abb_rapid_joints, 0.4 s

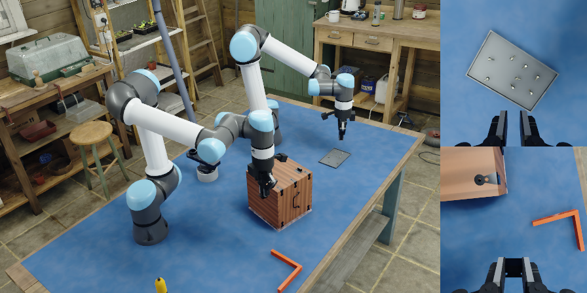R joints 13 -3 105 102 90 122, 480 -188 266, 0 -1 -100, 95 -33 0, 17. L joints -27 -9 131 122 90 3, 449 468 136, 0 0 -100, -50 86 0, 13. Camera 1166 -1089 1183, -59 60 -54, 75 65 -10
T_ROB_R: MoveAbsJ [12.9,-3.1,105.1,102.1,90.5,121.9], vmax, fine, tool0;
T_ROB_R: g_MoveTo 16.8;
T_ROB_L: MoveAbsJ [-27.1,-8.7,130.6,121.8,89.8,3.0], vmax, fine, tool0;
T_ROB_L: g_MoveTo 13.0;

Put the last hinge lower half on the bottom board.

T_ROB_R: MoveAbsJ [24.4,-0.3,100.7,100.2,89.8,131.7], vmax, fine, tool0;
T_ROB_R: g_MoveTo 9.3;
T_ROB_L: MoveAbsJ [-27.2,-8.7,130.6,121.9,89.7,3.0], vmax, fine, tool0;
